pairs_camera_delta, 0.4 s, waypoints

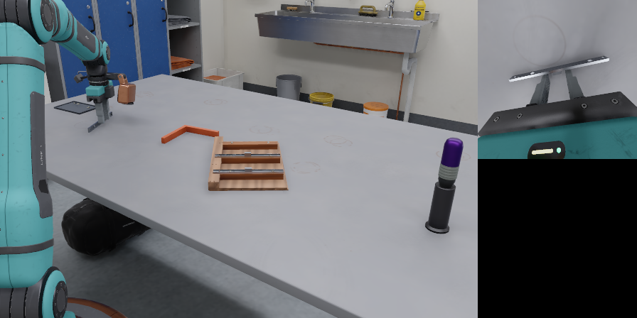R -469 -143 1569, 1 91 41, 17 -41 90, 32. Base. Camera 526, -1 -91 -41

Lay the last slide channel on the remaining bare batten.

position x=-18 y=-1 z=+2 | base forward=+0 left=+0 turn_left=+0.0
